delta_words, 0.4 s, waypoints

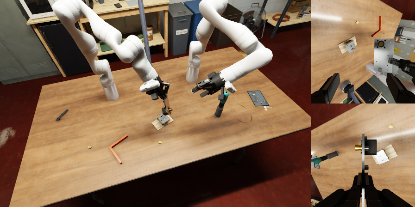R 4 616 580, 39 92 7, -92 39 -1, 5. L 188 618 590, -74 67 2, -64 -70 -31, 85. Camera 923, -4 76 65, 100 5 0

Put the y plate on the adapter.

R right 17 up 1 away 6 cw 1 tipright 1 close 4 L left 66 down 16 near 24 ccw 1 tipleft 16 open 1
